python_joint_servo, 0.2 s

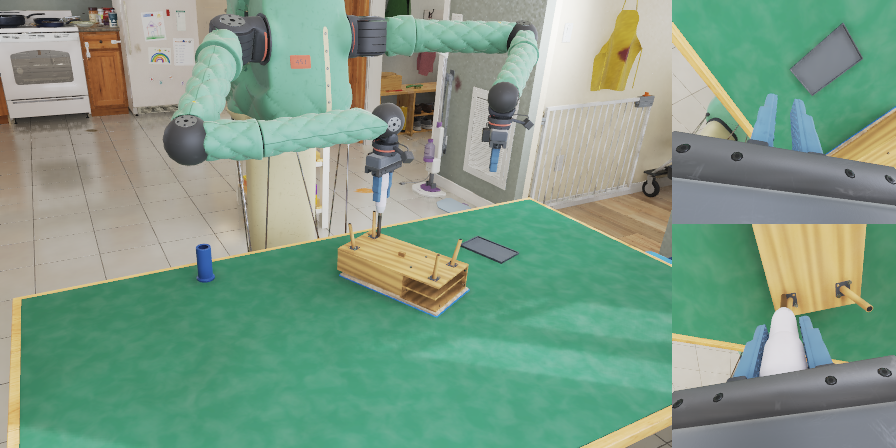R joints 69 32 -83 117 -107 95 59, 619 -3 203, -2 -1 -100, 42 -91 0, 35. L joints 95 72 -109 123 83 -77 102, 615 392 232, 0 0 -100, 78 -63 0, 17. Torso joints 766. Base. Camera 1829 -773 766, -81 42 -42, 45 89 2
right.servo_j([1.209, 0.552, -1.446, 2.038, -1.870, 1.656, 1.023])
right.gripper.move(0.035)
left.servo_j([1.653, 1.252, -1.896, 2.140, 1.450, -1.348, 1.787])
left.gripper.move(0.017)
torso.move(0.766)
base.move(0.000, 0.000, 0.000)

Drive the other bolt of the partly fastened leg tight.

right.servo_j([1.214, 0.554, -1.441, 2.040, -1.863, 1.661, 1.023])
right.gripper.move(0.000)
